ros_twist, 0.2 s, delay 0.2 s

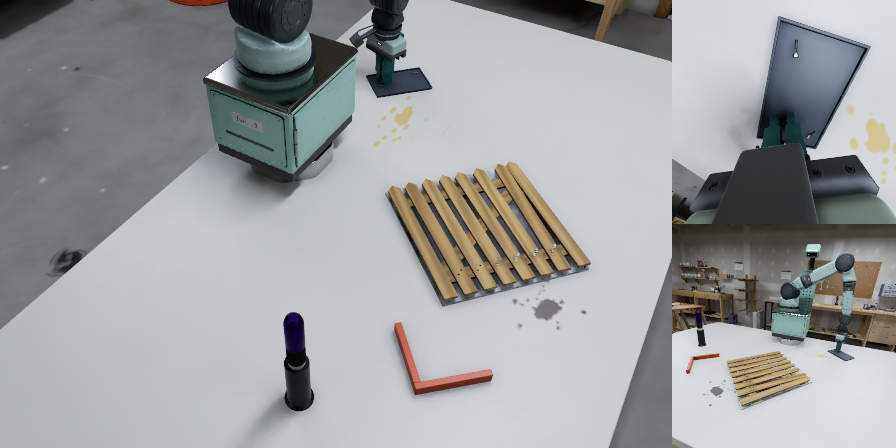R 44 364 16, 0 1 -100, 95 -32 -1, 10. Camera 681 -920 958, -36 59 -72, 85 52 0

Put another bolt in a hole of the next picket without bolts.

twist: {linear: {x: -0.001, y: 0.000, z: -0.008}, angular: {x: 0.00, y: 0.00, z: 0.00}}
gripper: {position: 0.007}
